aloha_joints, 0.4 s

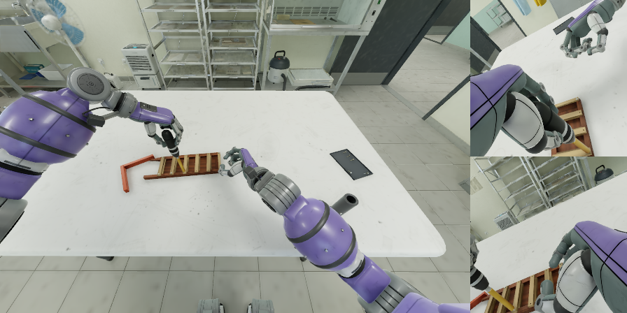R joints 35 23 -39 122 6 -47 92, 474 43 906, 24 84 -49, 96 -28 1, 11, tips 18 29 106, 18 66 108, 6 43 74, -10 40 66. L joints 72 48 -34 92 90 -80 -40, 524 206 953, -1 -6 -100, -37 93 -5, 22, tips 15 -24 124, 24 -62 125, 6 -61 126, -10 -43 56. Torso joints 429. Base. Head 0 50. Camera 164 0 1307, 64 0 -77, 0 -100 0
[1.262, 0.839, -0.585, 1.611, 1.565, -1.402, -0.702, 0.23, 0.015, -0.024, 0.124, 0.024, -0.062, 0.125, 0.006, -0.061, 0.126, -0.010, -0.043, 0.056, 0.611, 0.409, -0.684, 2.124, 0.096, -0.819, 1.601, 0.11, 0.018, 0.029, 0.106, 0.018, 0.066, 0.108, 0.006, 0.043, 0.074, -0.010, 0.040, 0.066, 0.429, 0.000, 0.000, 0.000, 0.000, 0.873]

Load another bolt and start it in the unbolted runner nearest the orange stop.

[1.259, 0.844, -0.582, 1.613, 1.569, -1.403, -0.704, 0.07, 0.017, -0.047, 0.118, 0.022, -0.053, 0.122, 0.006, -0.050, 0.122, -0.010, -0.043, 0.056, 0.611, 0.409, -0.684, 2.124, 0.096, -0.819, 1.601, 0.12, 0.017, 0.028, 0.106, 0.017, 0.066, 0.108, 0.006, 0.043, 0.074, -0.010, 0.040, 0.066, 0.430, 0.000, 0.000, 0.000, 0.000, 0.872]
